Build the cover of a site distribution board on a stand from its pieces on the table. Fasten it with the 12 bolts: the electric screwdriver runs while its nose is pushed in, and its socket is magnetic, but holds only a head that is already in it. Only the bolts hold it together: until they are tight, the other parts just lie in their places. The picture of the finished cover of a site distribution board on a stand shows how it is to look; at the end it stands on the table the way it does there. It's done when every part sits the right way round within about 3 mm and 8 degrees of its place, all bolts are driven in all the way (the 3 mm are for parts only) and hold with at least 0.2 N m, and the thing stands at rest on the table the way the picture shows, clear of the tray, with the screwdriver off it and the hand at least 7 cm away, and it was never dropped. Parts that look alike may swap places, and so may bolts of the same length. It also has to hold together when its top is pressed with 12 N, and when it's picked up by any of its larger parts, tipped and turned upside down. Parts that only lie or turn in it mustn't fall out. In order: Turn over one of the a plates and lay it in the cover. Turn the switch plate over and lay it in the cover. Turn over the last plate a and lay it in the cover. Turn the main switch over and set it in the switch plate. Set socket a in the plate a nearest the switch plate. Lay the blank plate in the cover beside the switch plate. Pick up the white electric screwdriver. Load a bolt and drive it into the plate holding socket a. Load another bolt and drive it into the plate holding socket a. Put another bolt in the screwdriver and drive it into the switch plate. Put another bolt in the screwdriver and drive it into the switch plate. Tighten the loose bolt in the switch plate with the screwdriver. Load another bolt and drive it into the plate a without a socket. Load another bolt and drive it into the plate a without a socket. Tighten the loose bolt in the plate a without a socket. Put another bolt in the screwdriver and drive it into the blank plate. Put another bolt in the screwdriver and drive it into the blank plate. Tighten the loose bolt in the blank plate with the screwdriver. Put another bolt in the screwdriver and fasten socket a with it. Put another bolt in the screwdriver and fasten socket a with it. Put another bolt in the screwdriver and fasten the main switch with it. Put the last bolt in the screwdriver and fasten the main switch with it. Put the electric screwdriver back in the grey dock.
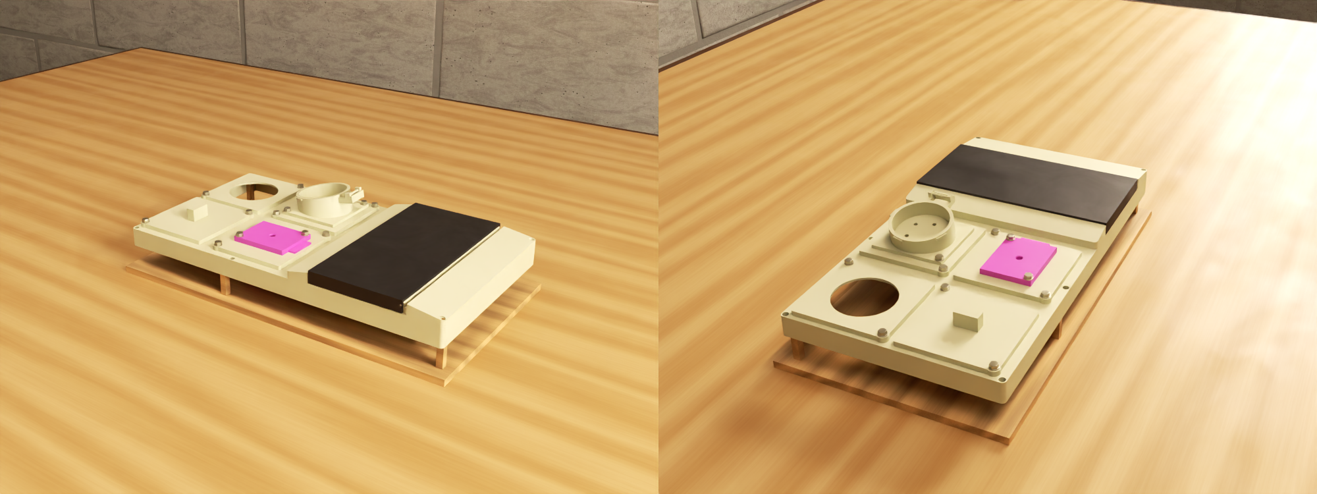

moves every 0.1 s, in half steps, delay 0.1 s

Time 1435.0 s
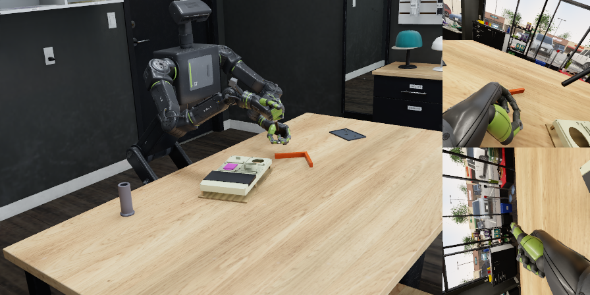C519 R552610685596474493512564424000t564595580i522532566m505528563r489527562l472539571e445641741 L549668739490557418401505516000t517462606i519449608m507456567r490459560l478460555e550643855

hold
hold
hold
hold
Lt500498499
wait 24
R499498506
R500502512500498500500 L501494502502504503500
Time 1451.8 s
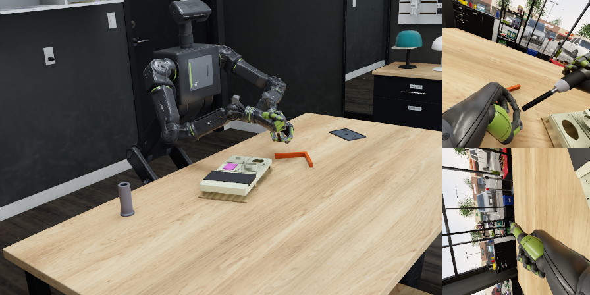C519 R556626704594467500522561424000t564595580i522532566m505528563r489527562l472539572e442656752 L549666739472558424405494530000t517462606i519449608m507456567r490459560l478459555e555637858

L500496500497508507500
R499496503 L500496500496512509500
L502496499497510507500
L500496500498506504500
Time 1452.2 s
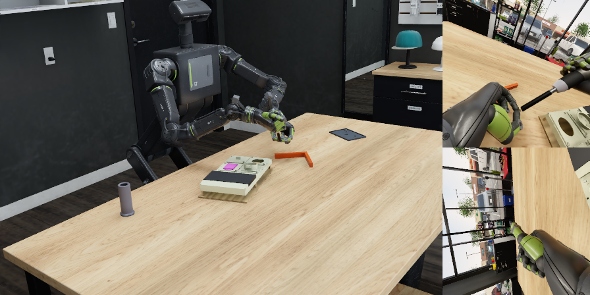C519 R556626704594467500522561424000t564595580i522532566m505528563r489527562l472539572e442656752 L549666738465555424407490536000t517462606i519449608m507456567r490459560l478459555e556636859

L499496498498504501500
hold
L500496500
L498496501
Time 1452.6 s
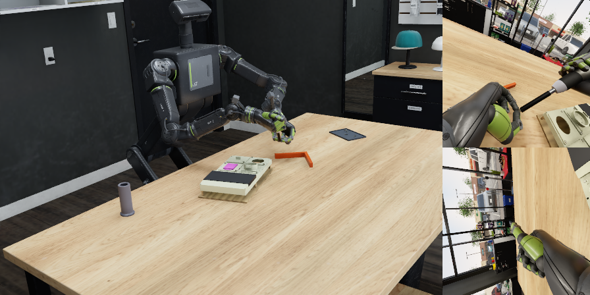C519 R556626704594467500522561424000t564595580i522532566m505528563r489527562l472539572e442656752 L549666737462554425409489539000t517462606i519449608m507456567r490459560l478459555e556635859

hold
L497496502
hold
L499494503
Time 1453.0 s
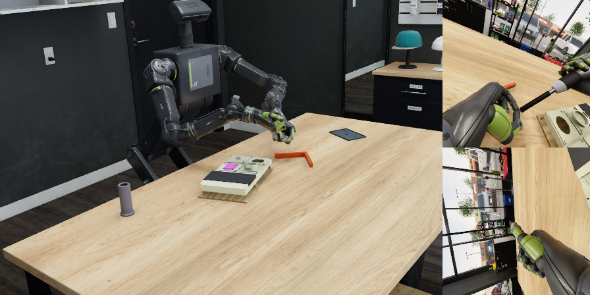C519 R556626704594467500522561424000t564595580i522532566m505528563r489527562l472539571e442656752 L549666737462554425409489539000t517462606i519449608m507456567r490459560l478459555e556636859

L498494501
L498496501
hold
hold
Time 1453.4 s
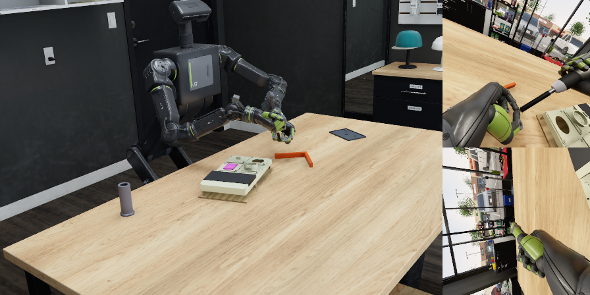C519 R556626704594467500522561424000t564595580i522532566m505528563r489527562l472539572e442656752 L549666737462554425409489539000t517462606i519449608m507456567r490459560l478459555e556636859

hold
L499498503
L500500504
L501502506
L501502506
hold
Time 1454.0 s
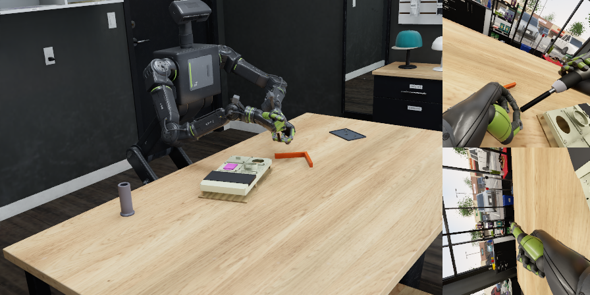C519 R556626704594467500522561424000t564595580i522532566m505528563r489527562l472539572e442656752 L549666738462554425409489539000t517462606i519449608m507456567r490459560l478459555e556636859

hold
hold
Lt500498498
hold
hold
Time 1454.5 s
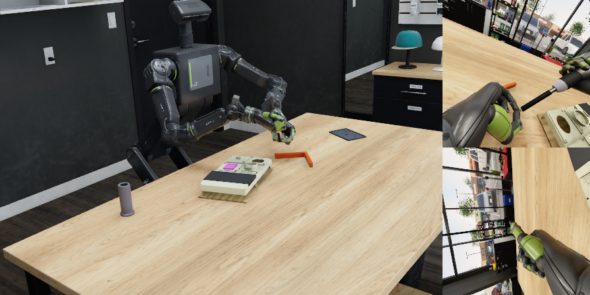C519 R556626704594467500522561424000t564595580i522532566m505528563r489527562l472539572e442656752 L549666738462554425409489539000t517462606i519449608m507456567r490459560l478459555e556636859

L499498503
hold
hold
hold
hold
hold
hold
hold
hold
hold
hold
hold
hold
hold
hold
hold
hold
hold
hold
Lt500498499
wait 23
L499498503501498502500e502492496
L499496503503494505500
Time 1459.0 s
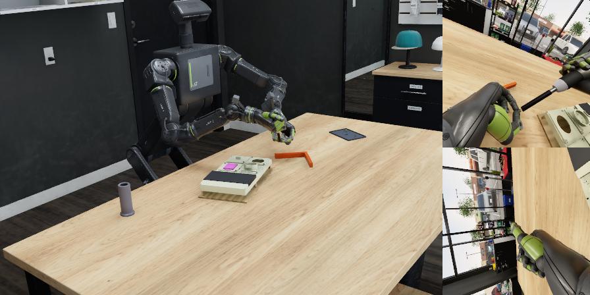C519 R556626704594467500522561424000t564595580i522532566m505528563r489527562l472539572e442656752 L549667738462554425409489539000t517462606i519449608m507456567r490459560l478459555e556636859

L499494503506490506500
L497492502506490506500
L497492502505492504500
L498494501
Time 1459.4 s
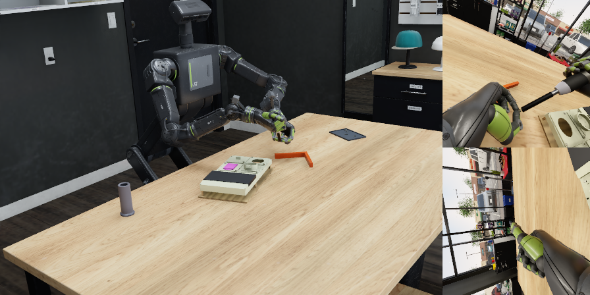C519 R556626704594467500522561424000t564595580i522532566m505528563r489527562l472539572e442656752 L549666738464555425407484532000t517462606i519449608m507456567r490459560l478459555e556635858

L497496499501498502500
L499498498
hold
L499494503
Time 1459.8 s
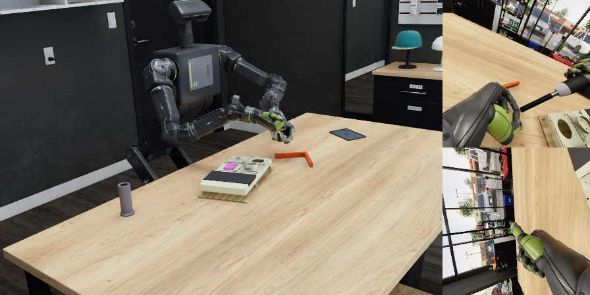C519 R556626704594467500522561424000t564595580i522532566m505528563r489527562l472539572e442656752 L549666737465556425406482530000t517462606i519449608m507456567r490459560l478459555e556635857

hold
hold
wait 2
L498496501t501498500
hold
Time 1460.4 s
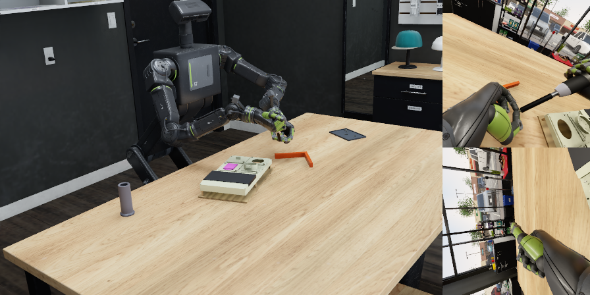C519 R556626704594467500522561424000t564595580i522532566m505528563r489527562l472539572e442656752 L549666738465556425406483531000t517462606i519449608m507456567r490459560l478459555e556635857

hold
L499496503
L499498506
L501502509
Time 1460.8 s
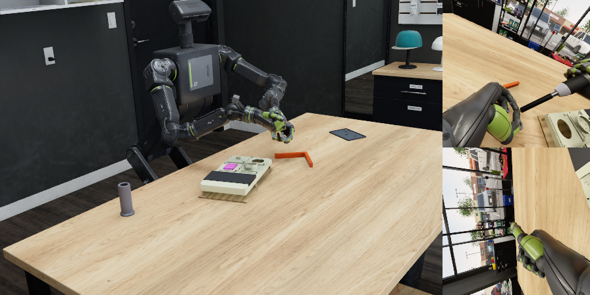C519 R556626704594467500522561424000t564595580i522532566m505528563r489527562l472539571e442656752 L548665738465556425406483531000t517462606i519449608m507456567r490459560l478459555e556635857

L502504508
Lt500498499
Lt500497499i501503498
hold
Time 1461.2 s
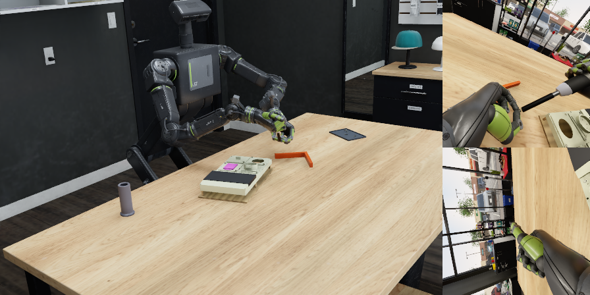C519 R556626704594467500522561424000t564595580i522532566m505528563r489527562l472539572e442656752 L549666738465556425406483531000t518462606i519449608m507456567r490459560l478459555e556635858

hold
hold
L499498503
hold
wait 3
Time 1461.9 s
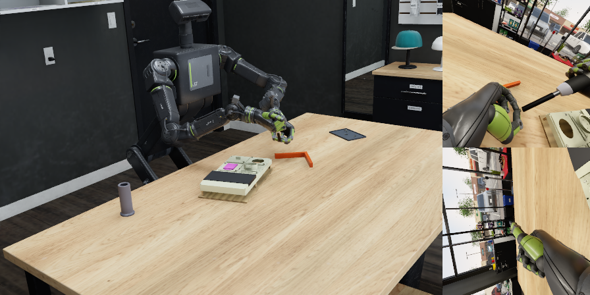C519 R556626704594467500522561424000t564595580i522532566m505528563r489527562l472539572e442656752 L549666739465556425406483531000t518462606i520449608m506456567r490459560l478459555e556635858

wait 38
L499498503496500498500
L498498501494500494500
L499498498491500494500
L499498498490500492500
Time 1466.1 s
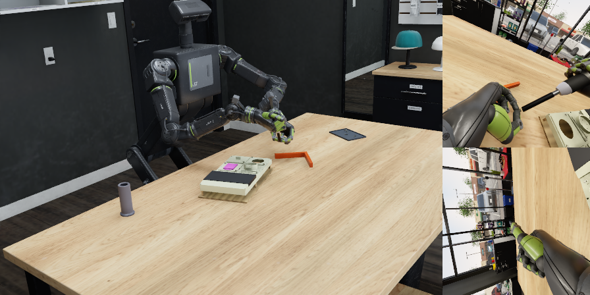C519 R556626704594467500522561424000t564595580i522532566m505528563r489527562l472539572e442656752 L549666738466554423406486531000t518462606i520449608m506456567r490459560l478459555e556636858

L500498500492500495500
L497496499496500498500
hold
L500498500
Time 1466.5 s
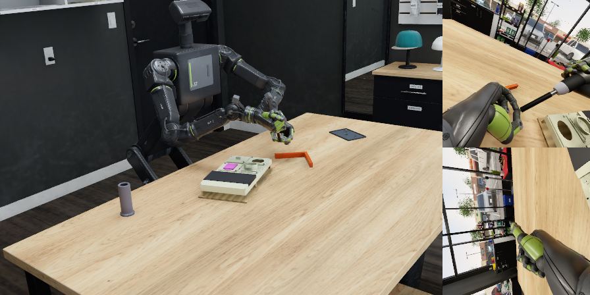C519 R556626704594467500522561424000t564595580i522532566m505528563r489527562l472539572e442656752 L549666737468552421406490532000t518462606i520449608m506456567r490459560l478459555e554639858

hold
L498496504
hold
L499496503
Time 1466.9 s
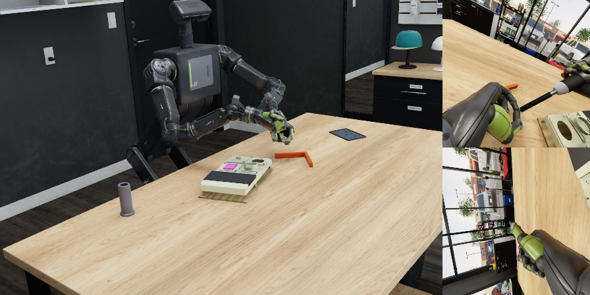C519 R556626704594467500522561424000t564595580i522532566m505528563r489527562l472539572e442656752 L549666737468552421406490532000t518462606i520449608m506456567r490459560l478459555e554639858

hold
L500496500
hold
L498496501
L499498503
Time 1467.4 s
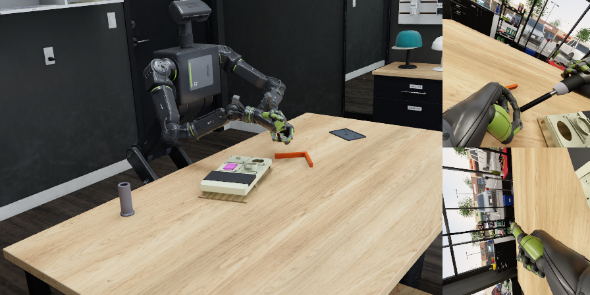C519 R556626704594467500522561424000t564595580i522532566m505528563r489527562l472539572e442656752 L549666737468552421406490532000t518462606i520449608m506456567r490459560l478459555e554639858

hold
L501502506
L501506509
hold
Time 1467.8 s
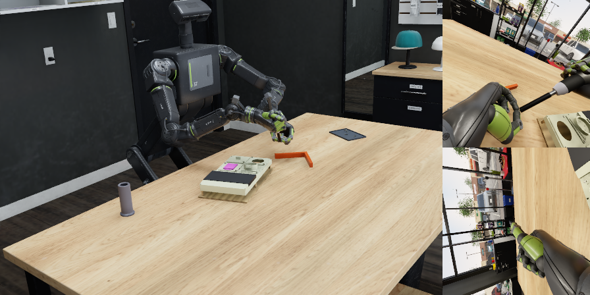C519 R556626704594467500522561424000t564595580i522532566m505528563r489527562l472539572e442656753 L549667737468552421406490532000t518462607i520449608m506456567r490459560l478459555e554639859

hold
hold
Li500502499
hold
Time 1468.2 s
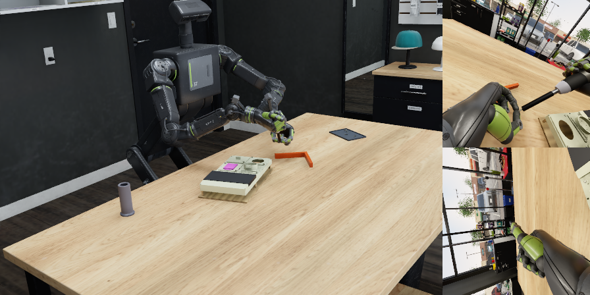C519 R556626704594467500522561424000t564595580i522532566m505528563r489527562l472539571e442656752 L549667738468552421406490532000t517462606i520449607m506456567r490459560l478459555e554639859

Lt501497498
hold
hold
hold
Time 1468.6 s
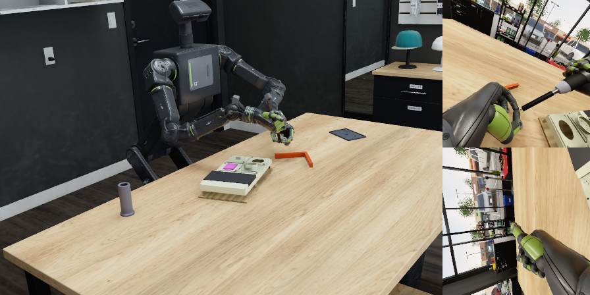C519 R556626704594467500522561424000t564595580i522532566m505528563r489527562l472539572e442656752 L549667738468552421406490532000t518461606i520449608m506456567r490459560l478459555e554639859

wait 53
L499498503t501498499i500501500
Lt500499500
Lt500501500i500499500
Lt500504500i500496500
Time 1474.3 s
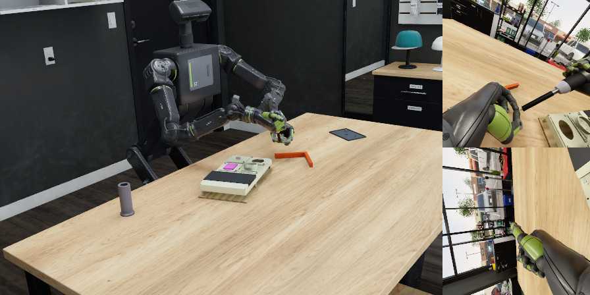C519 R556626704594467500522561424000t564595580i522532566m505528563r489527562l472539572e442656752 L549667738468552421406490532000t517462607i520449608m506456567r490459560l478459555e554639859

Lt500506500i499493500
Lt500504500i499493500m500500503r500500502l500500502
Lt500501500i499495500m500500505r500502503
Lt500499500m500500502r500502503
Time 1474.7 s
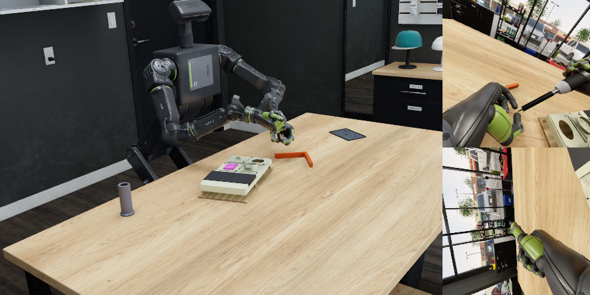C519 R556626704594467500522561424000t564595580i522532566m505528563r489527562l472539572e442656752 L549667738468552421406490532002t517466606i519442608m506456570r490459562l478460556e554639859

R498494501 Lm500500502r500501503l500500502
R498490497 L501498509m500500502r500499503
R496486493 L499498514r500500502e505496509
R488482496495502503500 L495496519m500500502r500500502
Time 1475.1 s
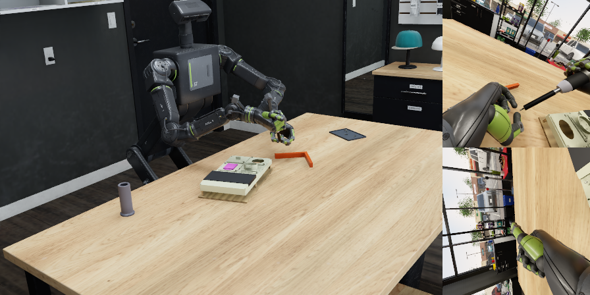C519 R555625703594467500522561424000t564595580i522532566m505528563r489527562l472539572e442655752 L549667739468552421406490532002t517466606i518441608m506456573r490460565l478460558e555639860

R477476500489504505500 L482494520m500500502r500500501l501501501
R460472511479506508500 L456498516l501501502
R449472524471508511500 L430500508498500501500e482522490
R438474536463510513500e450516503 L410498499
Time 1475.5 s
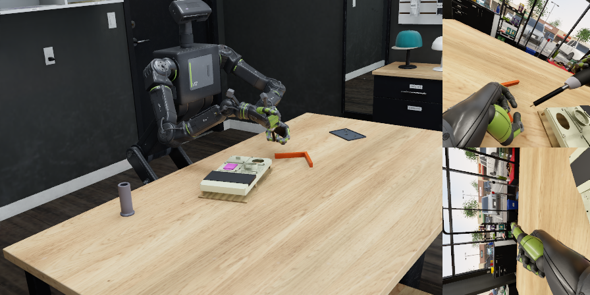C519 R547620705596472500515550415000t564595580i522532566m505528563r489527562l472539572e436656751 L540667742468552421406490532002t517466606i518441608m507457574r490460566l479461560e553642861

R430476543460512515500 L401496495497500499500
R427476545457512515500 L405496495
R428476547457512515500e435512509 L420500495e465520470
R429478546459512513500 L446502496498500501500
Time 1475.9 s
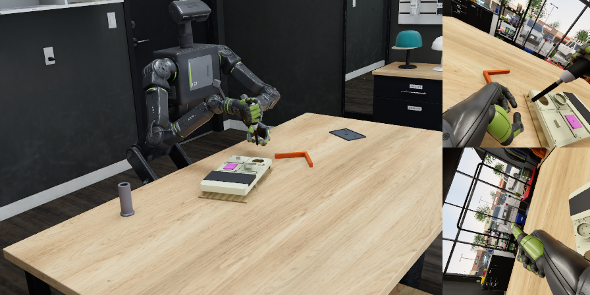C519 R534617712598481499504526404000t564595580i522532566m505528563r489527562l472539572e426660753 L522667741468551420406491532002t517466606i518441608m507457574r490460566l479461560e547647856

R433480544460512515500 L468502498
R442486540466510514500t496502500e441502511 L489500502
R454494535471506511500t494503499
R471510525481504507500t494503499
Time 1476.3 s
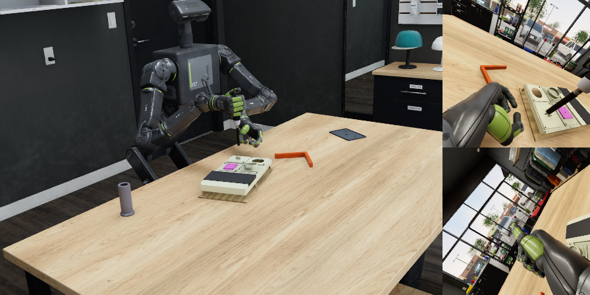C519 R520614721599490495495499400000t563596580i522532566m505528563r489527562l472539572e412661755 L516668740468551420406491532002t517466606i518441608m507457574r490460566l479461560e543649853

R485522514490502504500
R494524506496502500500t497501499e484512519
R498522504
R499514503
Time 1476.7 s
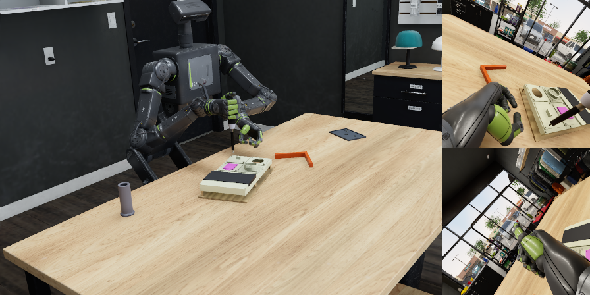C519 R517620723599492494493492401000t557599578i522532566m505528563r489527562l472539572e406664761 L516668740468551420406491532002t517466606i518441608m507457574r490460566l479461560e543649853

R499506503
hold
hold
hold
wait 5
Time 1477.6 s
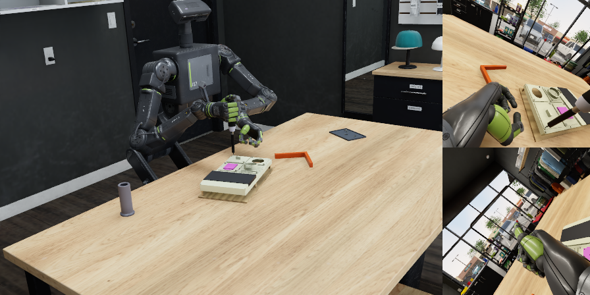C519 R516621723599491494493492401000t557599578i522532566m505528563r489527562l472539572e406664762 L516668740468551420406491532002t517466606i518441608m507457574r490460566l479461560e543649853

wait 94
R500498504
hold
R500498504
hold
R499498503
hold
hold
hold
R502498503
hold
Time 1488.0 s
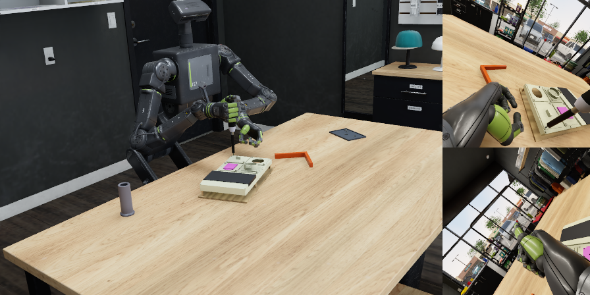C519 R517621723599491494493492401000t557599578i522532566m505528563r489527562l472539572e406664762 L516668740468551420406491532002t517466606i518441608m507457574r490460566l479461560e543649853

R499498503
R498498504
hold
R499498503
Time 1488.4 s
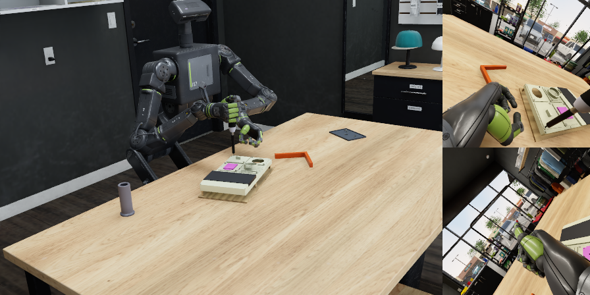C519 R517622723599491494493492401000t557599578i522532566m505528563r489527562l472539572e406665762 L516668740468551420406491532002t517466606i518441608m507457574r490460566l479461560e543649853

hold
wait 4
R498498504
hold
R498496504
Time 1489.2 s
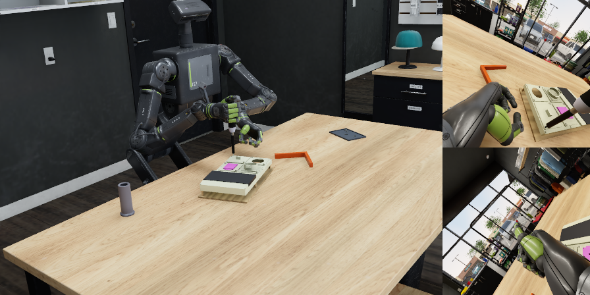C519 R516622723599491494493492401000t557599578i522532566m505528563r489527562l472539572e406665763 L516668740468551420406491532002t517466606i518441608m507457574r490460566l479461560e543649853

hold
hold
hold
hold
R499498503
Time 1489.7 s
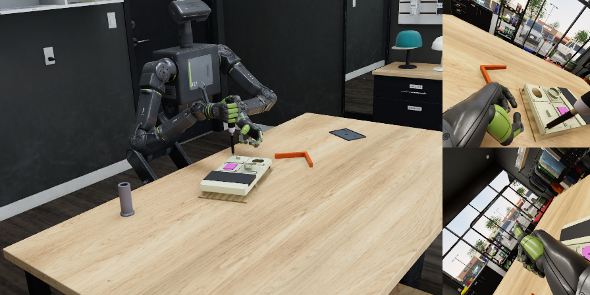C519 R516622723599491494493492401000t557599578i522532566m505528563r489527562l472539572e405665763 L516668740468551420406491532002t517466606i518441608m507457574r490460566l479461560e543649853

R499500503
R499502503
R499502503
hold
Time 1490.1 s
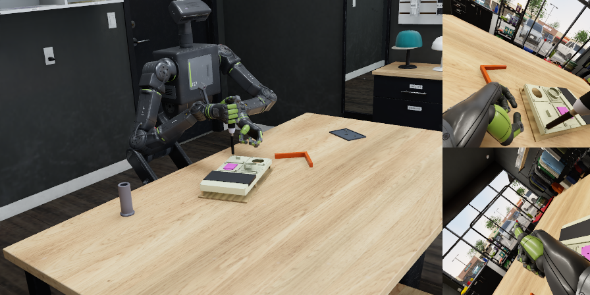C519 R516623723599491494493492401000t557599578i522532566m505528563r489527562l472539572e405665763 L516668740468551420406491532002t517466606i518441608m507457574r490460566l479461560e543649853

hold
hold
hold
hold
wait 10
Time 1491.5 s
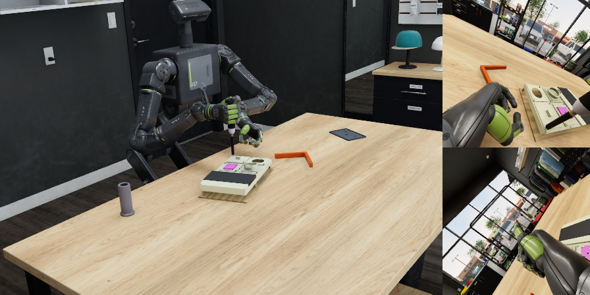C519 R516623723599491494493492401000t557599578i522532566m505528563r489527562l472539572e405665763 L516668740468551420406491532002t517466606i518441608m507457574r490460566l479461560e543649853

hold
hold
hold
hold
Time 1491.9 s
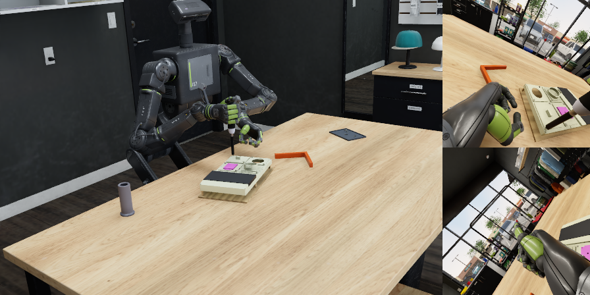C519 R516623723599491494493492401000t557599578i522532566m505528563r489527562l472539572e405665763 L516668740468551420406491532002t517466606i518441608m507457574r490460566l479461560e543649853

hold
hold
hold
hold
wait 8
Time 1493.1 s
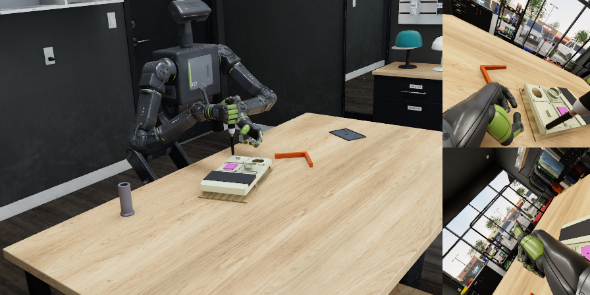C519 R516623723599491494493492401000t557599578i522532566m505528563r489527562l472539572e405665763 L516668740468551420406491532002t517466606i518441608m507457574r490460566l479461560e543649853

hold
hold
hold
hold
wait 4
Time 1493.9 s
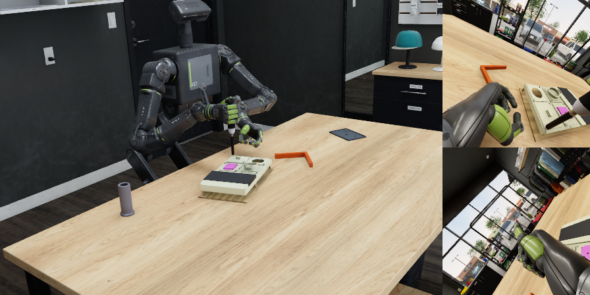C519 R516623723599491494493492401000t557599578i522532566m505528563r489527562l472539572e405665763 L516668740468551420406491532002t517466606i518441608m507457574r490460566l479461560e543649853

hold
hold
hold
hold
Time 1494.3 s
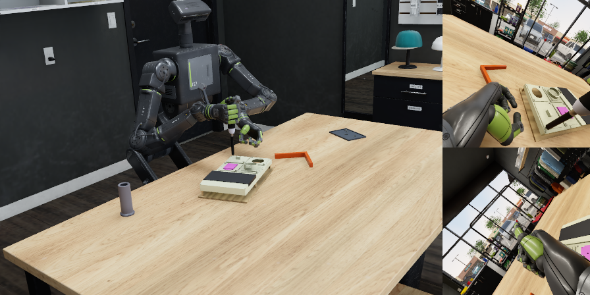C519 R516623723599491494493492401000t557599578i522532566m505528563r489527562l472539572e405665763 L516668740468551420406491532002t517466606i518441608m507457574r490460566l479461560e543649853

hold
hold
hold
hold
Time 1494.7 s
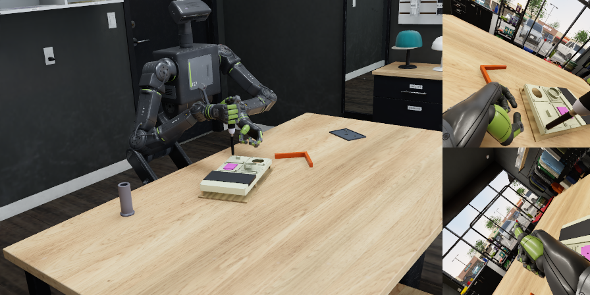C519 R516623723599491494493492401000t557599578i522532566m505528563r489527562l472539572e405665763 L516668740468551420406491532002t517466606i518441608m507457574r490460566l479461560e543649853

hold
hold
hold
hold
hold
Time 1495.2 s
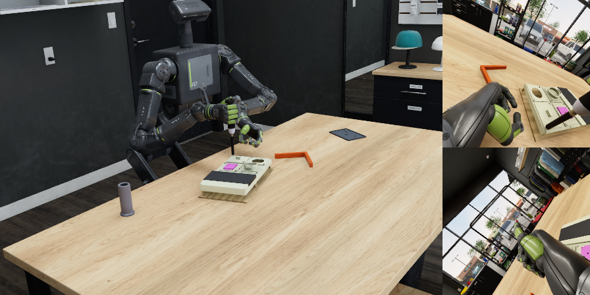C519 R516623723599491494493492401000t557599578i522532566m505528563r489527562l472539572e405665763 L516668740468551420406491532002t517466606i518441608m507457574r490460566l479461560e543649853

hold
hold
hold
hold
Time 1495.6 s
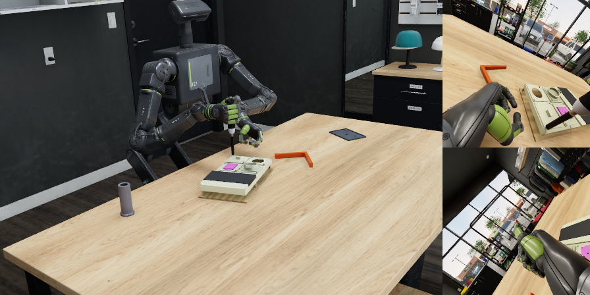C519 R516623723599491494493492401000t557599578i522532566m505528563r489527562l472539572e405665763 L516668740468551420406491532002t517466606i518441608m507457574r490460566l479461560e543649853

hold
hold
hold
hold
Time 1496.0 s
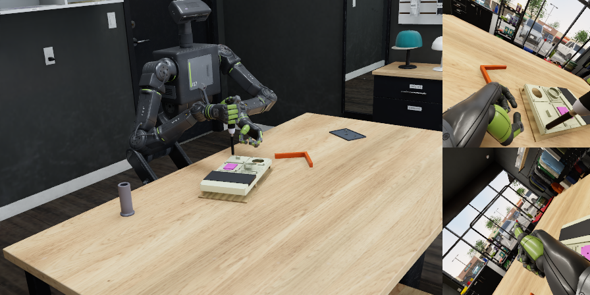C519 R516623723599491494493492401000t557599578i522532566m505528563r489527562l472539572e405665763 L516668740468551420406491532002t517466606i518441608m507457574r490460566l479461560e543649853

hold
hold
hold
hold
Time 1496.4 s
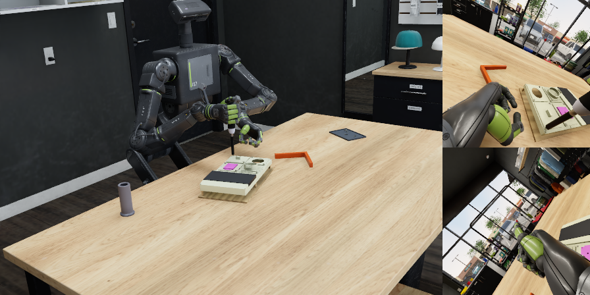C519 R516623723599491494493492401000t557599578i522532566m505528563r489527562l472539572e405665763 L516668740468551420406491532002t517466606i518441608m507457574r490460566l479461560e543649853

hold
hold
hold
hold
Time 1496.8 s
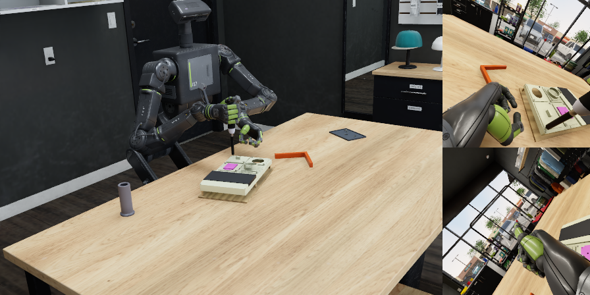C519 R516623723599491494493492401000t557599578i522532566m505528563r489527562l472539572e405665763 L516668740468551420406491532002t517466606i518441608m507457574r490460566l479461560e543649853

hold
hold
hold
hold
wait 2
